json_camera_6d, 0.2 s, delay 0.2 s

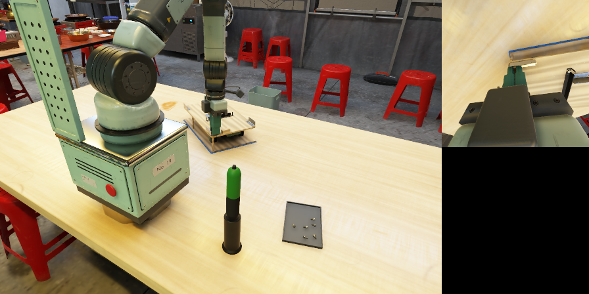R -21 -60 1065, -1 88 48, -42 -44 79, 6. Camera 579, -1 -86 -51
{"arm": {"position": [-0.021, -0.060, 1.065], "rotation": [-0.906, 0.190, -0.379, -0.424, -0.436, 0.794], "gripper": 0.006}}

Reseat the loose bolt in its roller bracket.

{"arm": {"position": [-0.021, -0.059, 1.061], "rotation": [-0.978, 0.091, -0.185, -0.206, -0.482, 0.852], "gripper": 0.000}}
